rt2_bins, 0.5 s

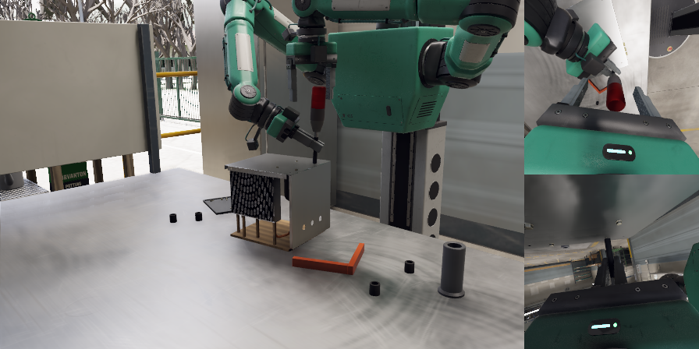R 497 110 231, -50 70 -51, -82 -56 5, 10. L 504 97 353, -1 -1 -100, -94 33 0, 86. Camera 1343 865 438, -64 -73 -24, -75 67 -3

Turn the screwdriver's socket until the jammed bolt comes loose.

0 128 129 128 127 128 128 200 128 129 128 128 128 128 55
